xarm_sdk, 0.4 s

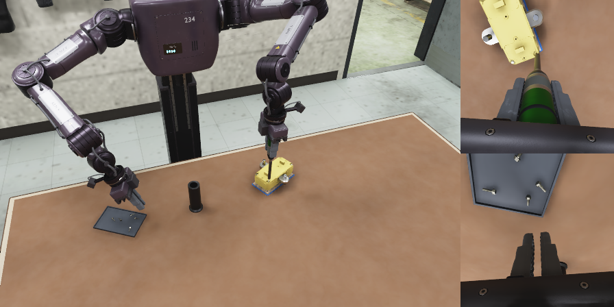R 492 -250 822, 16 38 -91, -96 26 -6, 7. L 521 188 961, 0 -3 -100, 100 0 0, 29. Base. Camera 1359 -214 1736, -72 23 -65, 31 95 -1
right.set_servo_cartesian([491.9, -250.2, 822.1, -176.3, 24.3, -103.4])
right.set_gripper_position(58)
left.set_servo_cartesian([521.1, 188.1, 960.7, -180.0, 1.4, 90.0])
left.set_gripper_position(227)
base.move(0.0, 0.0, 0.0)

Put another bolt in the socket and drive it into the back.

right.set_servo_cartesian([498.9, -268.8, 804.1, -180.2, 25.1, -114.8])
right.set_gripper_position(81)
left.set_servo_cartesian([521.0, 188.1, 961.4, -179.9, 1.5, 90.0])
left.set_gripper_position(0)
base.move(0.0, 0.1, 0.0)
